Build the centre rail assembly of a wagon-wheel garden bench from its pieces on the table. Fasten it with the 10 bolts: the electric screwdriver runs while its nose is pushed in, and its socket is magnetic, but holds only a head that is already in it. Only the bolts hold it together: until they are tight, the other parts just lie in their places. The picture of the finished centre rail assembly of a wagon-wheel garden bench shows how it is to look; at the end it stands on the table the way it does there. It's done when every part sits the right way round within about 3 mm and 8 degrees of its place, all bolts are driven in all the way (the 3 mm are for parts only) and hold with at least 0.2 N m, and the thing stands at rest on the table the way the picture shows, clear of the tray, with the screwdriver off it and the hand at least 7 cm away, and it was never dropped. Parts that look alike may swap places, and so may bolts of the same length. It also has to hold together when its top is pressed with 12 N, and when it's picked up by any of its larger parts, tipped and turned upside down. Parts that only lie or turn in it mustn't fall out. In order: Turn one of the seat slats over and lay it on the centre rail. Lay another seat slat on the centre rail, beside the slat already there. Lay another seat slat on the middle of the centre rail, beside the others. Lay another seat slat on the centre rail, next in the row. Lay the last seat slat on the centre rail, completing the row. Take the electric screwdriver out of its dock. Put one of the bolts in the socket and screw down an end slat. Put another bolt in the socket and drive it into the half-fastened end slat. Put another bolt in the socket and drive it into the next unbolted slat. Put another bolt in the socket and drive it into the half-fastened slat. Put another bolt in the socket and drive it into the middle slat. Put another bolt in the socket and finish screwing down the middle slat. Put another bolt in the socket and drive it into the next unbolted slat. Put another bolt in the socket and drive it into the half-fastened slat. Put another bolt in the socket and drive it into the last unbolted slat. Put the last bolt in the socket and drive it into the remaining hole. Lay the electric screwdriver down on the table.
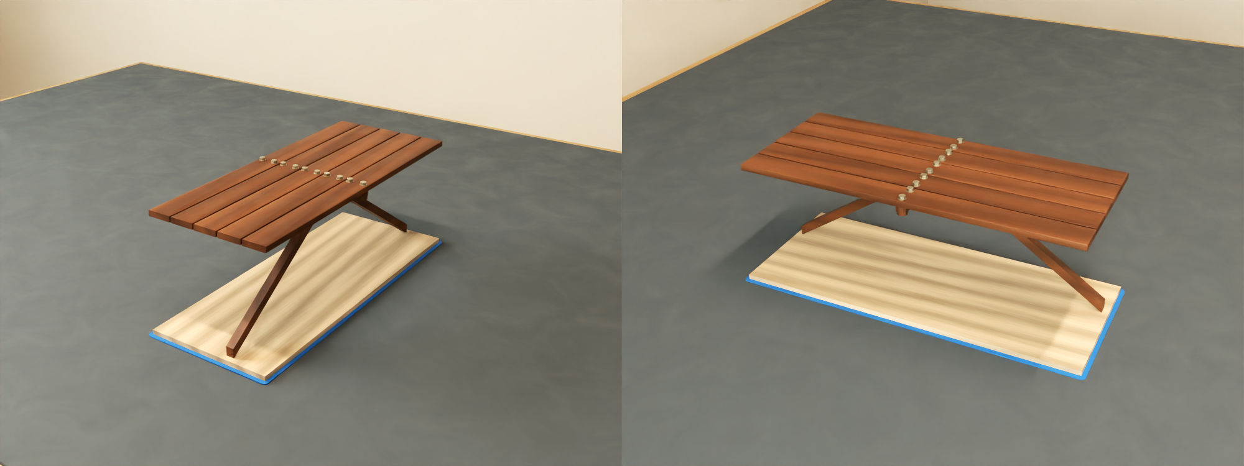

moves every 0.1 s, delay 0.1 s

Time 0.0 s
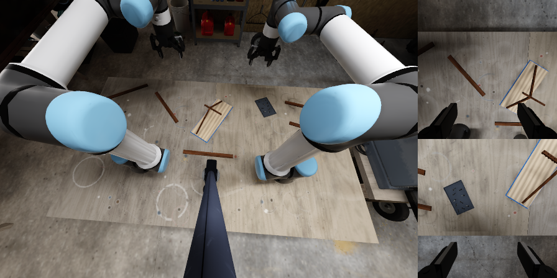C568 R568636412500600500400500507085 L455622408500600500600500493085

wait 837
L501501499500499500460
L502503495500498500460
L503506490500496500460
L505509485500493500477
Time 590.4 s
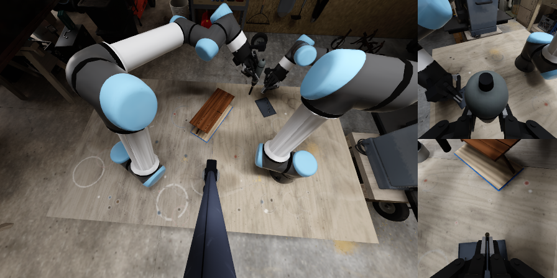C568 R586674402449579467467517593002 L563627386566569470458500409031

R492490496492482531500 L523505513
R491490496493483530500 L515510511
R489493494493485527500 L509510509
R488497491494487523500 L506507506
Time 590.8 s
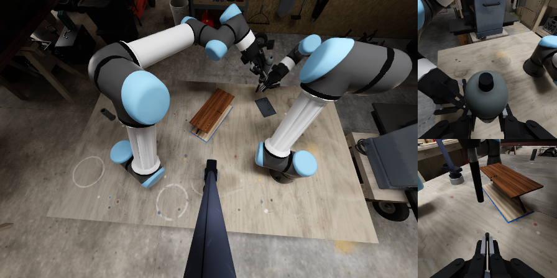C568 R582670400432550446441505580002 L571631390567568471460500408031

R486503489496492514500 L503503503
R484507488498497506500
R487507489
R491504492
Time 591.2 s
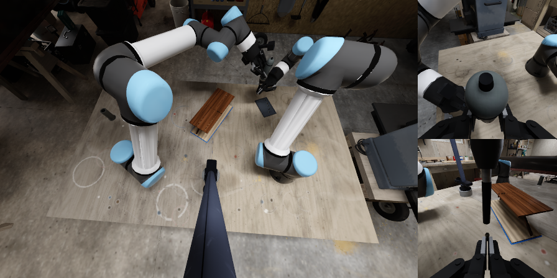C568 R576671396430539440435500576002 L571632391568568471460501408031

R496502496
hold
hold
hold
hold
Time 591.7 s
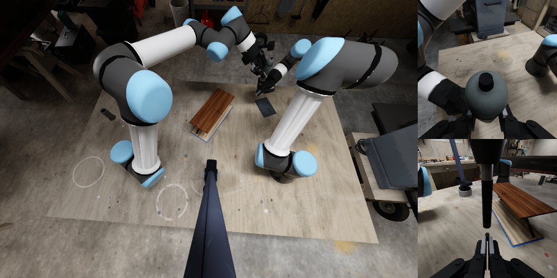C568 R574672394430540440435500576002 L571632391568568471460501408031

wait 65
L500500500
L500504501
L500508501
L500508501
L500506500
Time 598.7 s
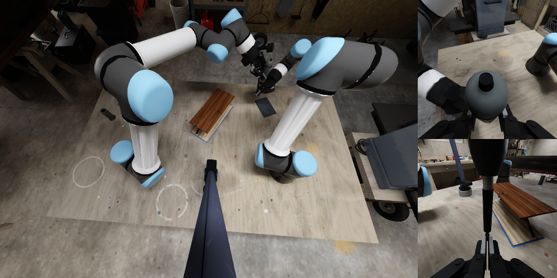C568 R574672394430540440435500576002 L571634391568568471460501408031

L500504500
L500503500
L500502500
R500500500500499500500
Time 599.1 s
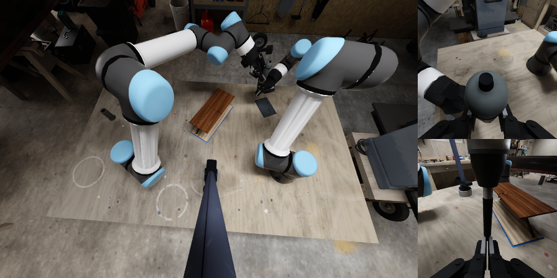C568 R574672394430540440435500576002 L572636391568568471460501408031

R499499501500495500500
R499499501500493500500 L500500500
R500500500500501500500
R500500499500509500500
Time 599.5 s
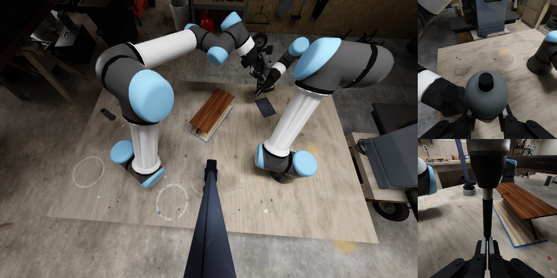C568 R574672395434540436430500572002 L572636391568568471460501408031

R500499500500506500500 L500500500500500500500
R500499500500498500500
R500499500 L500500500
R500499500500498501500
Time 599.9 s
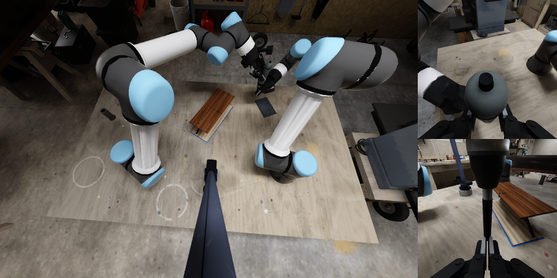C568 R574672394431540439434500575002 L572636391567568471460501408031

L500500500
hold
L500500500
hold
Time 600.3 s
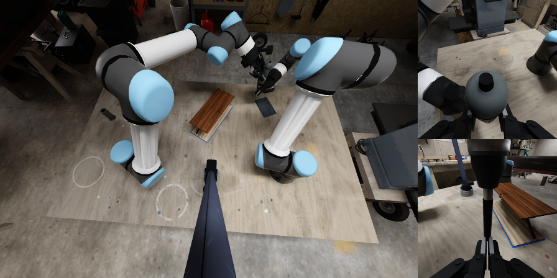C568 R574672394432540439433499574002 L571636392567568471460501408031

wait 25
R500500500500500500514
R500500500500500500504
hold
hold
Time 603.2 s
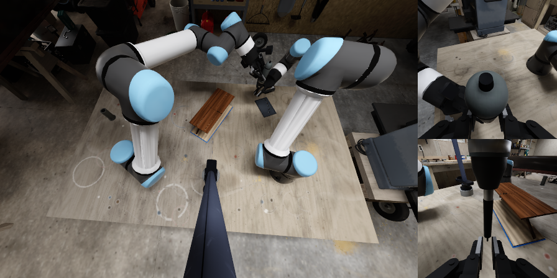C568 R574672394432540439433500574022 L571637392567568471460501408031

hold
hold
R501500500 L500498500
R503498503 L500495500
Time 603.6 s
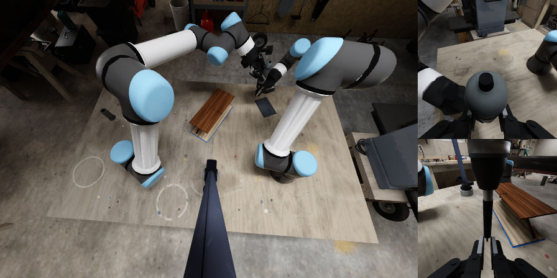C568 R574672394432540439433499574010 L572636392567568471460501408031

R506496506 L498491499
R510494509 L491491497
R511492513 L483494495500501500500
R503488516501498499500 L475498492500503500500
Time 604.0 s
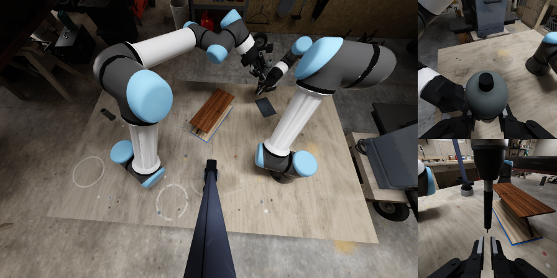C568 R578670397432540439433500574010 L569633391568568471460501408031

R490484517501495499500 L469499489500503500500
R474483516502492498500 L462499486500504501500
R463485513502491497500 L458499485500504501500
R456483512503491497500 L454499484500504501500
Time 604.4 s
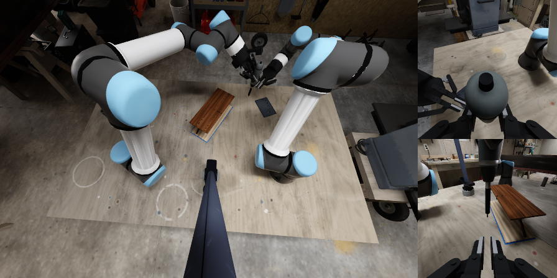C568 R571663405438543434427500568010 L555633385566568469456502410031

R458485511503491498500 L453500483499505501500
R460487509503492498500 L452500483499505501500
R466491505502494498500 L452500483499505501500
R474499498501496499500 L453499483500505501500
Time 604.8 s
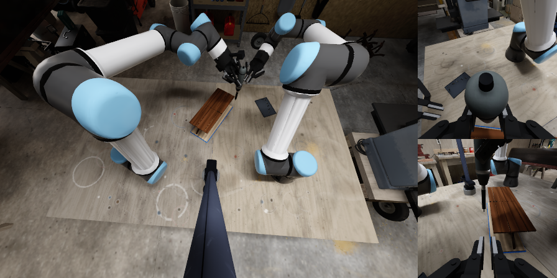C568 R553657409449549429419500558010 L534634378564568465451501413031

R484507492 L456499485500505501500
R491509491 L461500486500505501500
R494506492 L466502488499504501500
R497503496 L478508492
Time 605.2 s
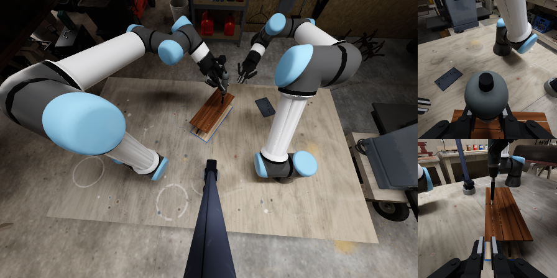C568 R547660406451549428417500556010 L516634372562568461446502416031

L488513496500502501500
L495514498
L498510500
hold
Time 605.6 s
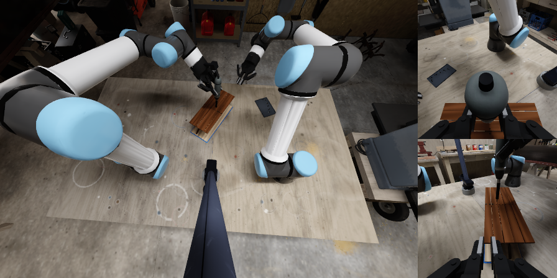C568 R546660405451549428418500557010 L511638370561568460444501417031

L500501500
hold
hold
hold
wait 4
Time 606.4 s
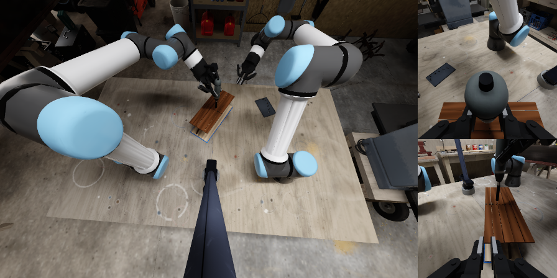C568 R546660406451550428418500557010 L511640370561569460444501417031

hold
hold
hold
hold
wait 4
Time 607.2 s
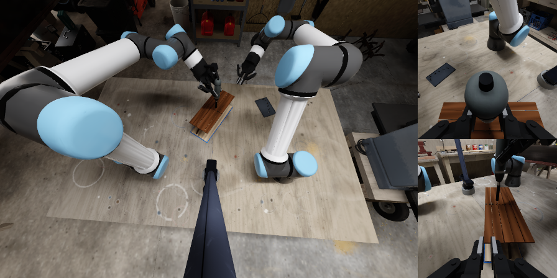C568 R546660406451550428418500557010 L511640370561569460444501417031

hold
hold
hold
hold
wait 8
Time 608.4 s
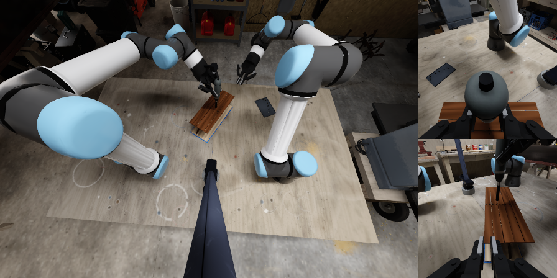C568 R546660406451550428418500557010 L511640370561569460444501417031

hold
hold
hold
hold
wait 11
